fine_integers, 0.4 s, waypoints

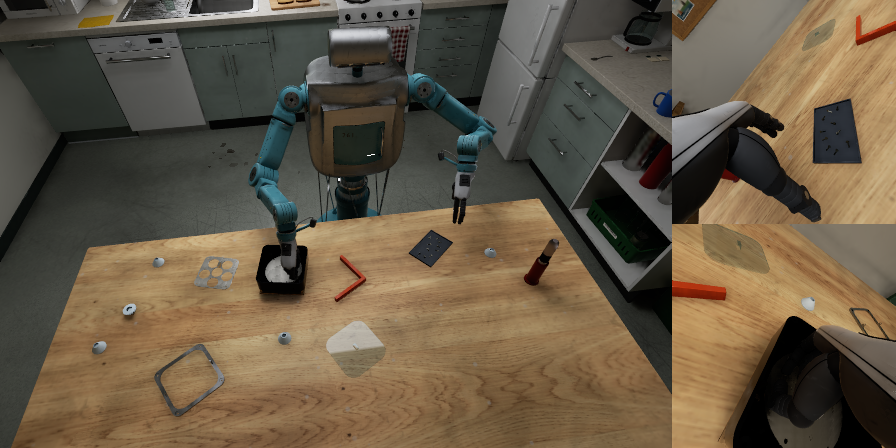R 584 -291 795, -12 15 -98, 94 -30 -16, 3, tips 18 35 107, 18 59 107, 6 45 63. L 480 290 902, 0 0 -100, -97 26 0, 96, tips 15 12 123, 21 -106 124, 4 -106 125. Base. Camera 1377 -231 1902, -66 7 -75, 13 99 -3
58398,-29051,79468,-23867,-17294,88,251,1751,3461,10663,1821,5931,10737,638,4493,6303,47966,29018,90210,-19151,24859,-25,9600,1516,1198,12310,2119,-10567,12423,412,-10621,12530,0,0,0

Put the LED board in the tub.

58390,-29056,78998,-24120,-17426,483,0,1923,4401,10143,2019,5107,10286,637,4497,6354,47916,28991,90243,-19041,24928,-20,9600,1513,1198,12309,2122,-10567,12424,412,-10621,12529,9,27,1
